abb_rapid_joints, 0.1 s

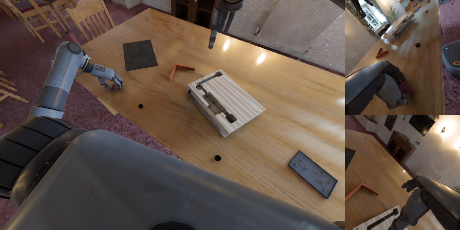R joints 98 40 -68 80 -110 83 -119, 605 43 277, 0 0 -100, 100 0 0, 96, tips 17 -13 122, 29 106 123, 6 107 125, -18 107 121. L joints -11 51 26 102 88 -93 -64, 407 486 20, 0 0 -100, -48 88 0, 32, tips 17 -22 124, 26 -71 124, 6 -70 124, -13 -40 67. Torso joints 554. Base. Head 21 62. Camera 110 23 529, 44 17 -88, 36 -93 0
T_ROB_R: MoveAbsJ [98.3,40.2,-68.1,80.2,-110.1,83.2,-118.7], vmax, fine, tool0;
T_ROB_R: g_MoveTo 96.0;
T_ROB_R: Set_thumb [16.9,-12.6,122.0];
T_ROB_R: Set_index [29.1,106.0,123.5];
T_ROB_R: Set_middle [5.6,106.9,124.6];
T_ROB_R: Set_ring [-18.0,106.8,121.1];
T_ROB_L: MoveAbsJ [-11.1,50.9,25.8,102.3,88.1,-92.7,-64.3], vmax, fine, tool0;
T_ROB_L: g_MoveTo 32.0;
T_ROB_L: Set_thumb [16.9,-22.1,123.7];
T_ROB_L: Set_index [25.7,-70.8,124.3];
T_ROB_L: Set_middle [5.6,-70.5,124.0];
T_ROB_L: Set_ring [-13.1,-40.0,66.7];
Set_torso [553.7];
Set_base [0.0,0.0,0.0];
Set_head [21.0,62.2];

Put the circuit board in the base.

T_ROB_L: MoveAbsJ [-11.1,50.8,25.8,101.8,88.0,-92.7,-64.8], vmax, fine, tool0;
T_ROB_L: g_MoveTo 25.5;
T_ROB_L: Set_thumb [16.9,-28.1,123.7];
T_ROB_L: Set_index [25.7,-66.8,125.3];
T_ROB_L: Set_middle [5.6,-66.5,125.0];
T_ROB_L: Set_ring [-13.2,-40.0,66.8];
